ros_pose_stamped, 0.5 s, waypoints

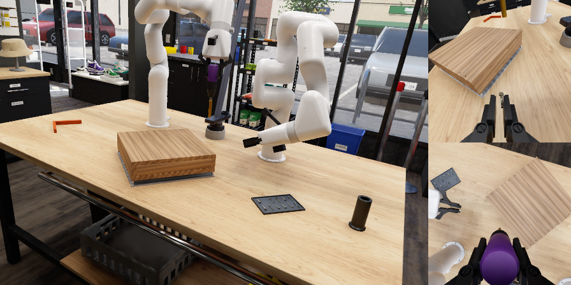R 283 125 368, 35 12 -93, 29 -96 -1, 36. L 310 326 140, 8 -89 -45, -98 0 -18, 10. Camera 1324 738 522, -82 -46 -34, -51 85 9
right_pose: {position: {x: 0.2829, y: 0.1246, z: 0.3679}, orientation: {x: -0.971, y: -0.145, z: -0.187, w: 0.034}}
right_gripper: {position: 0.0363}
left_pose: {position: {x: 0.3097, y: 0.3256, z: 0.1404}, orientation: {x: 0.567, y: -0.634, z: 0.424, w: 0.312}}
left_gripper: {position: 0.0100}

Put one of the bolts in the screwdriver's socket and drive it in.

right_pose: {position: {x: 0.2577, y: 0.0237, z: 0.3520}, orientation: {x: -0.975, y: -0.116, z: -0.186, w: 0.023}}
right_gripper: {position: 0.0009}
left_pose: {position: {x: 0.3414, y: 0.4252, z: 0.1088}, orientation: {x: 0.531, y: -0.807, z: 0.233, w: 0.112}}
left_gripper: {position: 0.0130}
